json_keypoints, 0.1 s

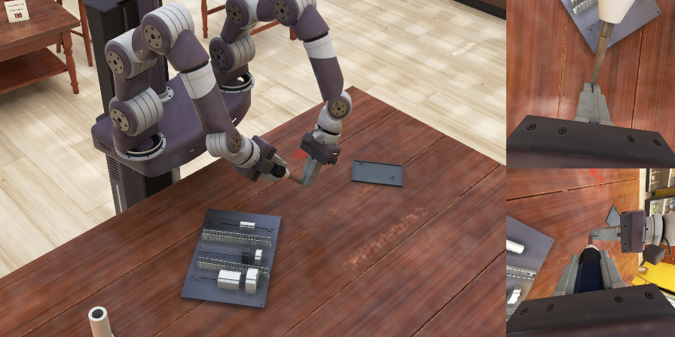R 380 -39 194, 18 68 -71, 18 69 70, 33. L 407 71 99, -11 -39 -91, -97 25 0, 2. Base. Camera 1071 -1062 1218, -46 62 -64, 80 60 1
{"right": {"points": [357.9, -120.5, 279.3, 375.0, -57.0, 175.5, 384.4, -20.9, 212.5]}, "left": {"points": [419.4, 117.6, 209.2, 396.3, 73.5, 99.5, 417.3, 68.0, 99.4]}, "base": [0.0, 0.0, 0.000]}

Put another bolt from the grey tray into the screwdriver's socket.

{"right": {"points": [356.9, -122.3, 280.8, 377.1, -47.1, 189.0, 380.7, -33.2, 203.5]}, "left": {"points": [419.1, 116.8, 210.2, 396.7, 71.8, 100.8, 416.0, 66.8, 100.7]}}
